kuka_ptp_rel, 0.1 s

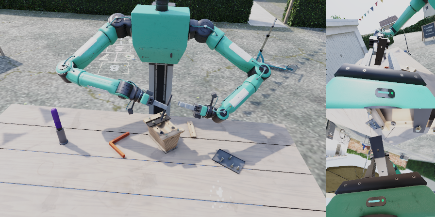R joints 58 37 -77 109 -78 31 107, 507 60 1011, 1 93 -38, -86 -19 -47, 30. L joints 41 58 -71 102 1 55 26, 492 143 1023, -1 -97 24, -86 -12 -49, 46. Torso joints 703. Base. Camera 1412 95 1659, -81 -4 -59, -7 100 4

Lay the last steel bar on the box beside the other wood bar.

R: PTP_REL {A1 4.20, A2 -1.94, A3 -3.55, A4 -0.39, A5 -5.77, A6 3.47, A7 7.25}
R: GRIP(0.0)
L: PTP_REL {A1 2.51, A2 1.98, A3 -1.23, A4 0.92, A5 -4.14, A6 -0.99, A7 1.63}
